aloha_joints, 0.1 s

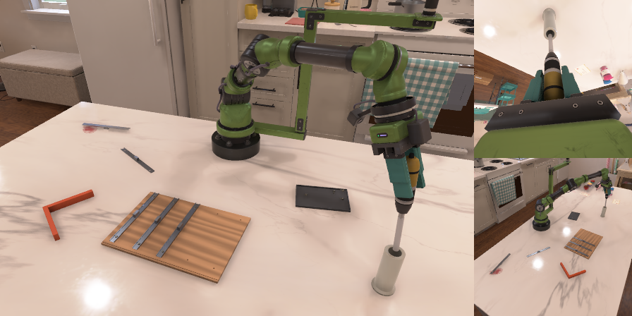R joints -29 51 49 43 -61 82 -24, 435 476 261, 25 38 -89, -86 51 -3, 35. Camera 988 351 632, -79 -28 -54, -33 95 -1
[-0.499, 0.887, 0.851, 0.749, -1.067, 1.438, -0.417, 0.37]

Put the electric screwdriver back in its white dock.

[-0.529, 0.972, 0.841, 0.703, -1.092, 1.447, -0.430, 0.01]
